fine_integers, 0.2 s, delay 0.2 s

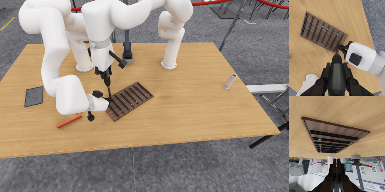R 490 -129 864, -57 48 -66, -64 -77 0, 2. L 472 -111 1051, -2 0 -100, 88 -47 -2, 30. Camera 1005 -18 1514, -63 11 -77, 11 99 6
48966,-12861,86409,-24748,8983,11092,160,47164,-11062,105109,-26819,-16114,200,2970

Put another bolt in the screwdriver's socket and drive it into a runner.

48955,-12849,86443,-24803,9054,11107,1660,47145,-11033,105185,-26837,-16124,171,0
